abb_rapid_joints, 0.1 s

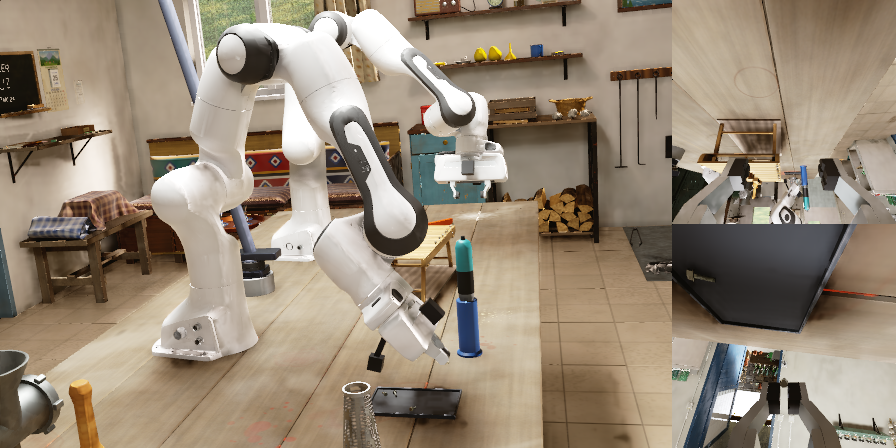R joints -15 24 -8 130 139 21 19, 551 -585 74, 68 -7 -73, -2 99 -12, 6. L joints -9 6 6 138 35 45 -126, 531 337 164, -5 -42 -91, 99 -11 0, 60. Camera 720 -1784 579, -26 94 -22, 97 24 -9
T_ROB_R: MoveAbsJ [-15.3,24.4,-8.1,130.0,139.2,20.8,19.1], vmax, fine, tool0;
T_ROB_R: g_MoveTo 6.1;
T_ROB_L: MoveAbsJ [-8.9,6.3,5.7,138.3,34.7,45.4,-126.3], vmax, fine, tool0;
T_ROB_L: g_MoveTo 60.1;

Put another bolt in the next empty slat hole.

T_ROB_R: MoveAbsJ [-13.3,18.3,-6.2,132.8,128.1,15.0,18.1], vmax, fine, tool0;
T_ROB_R: g_MoveTo 0.2;
T_ROB_L: MoveAbsJ [-8.9,6.2,5.7,138.4,34.7,45.3,-126.3], vmax, fine, tool0;
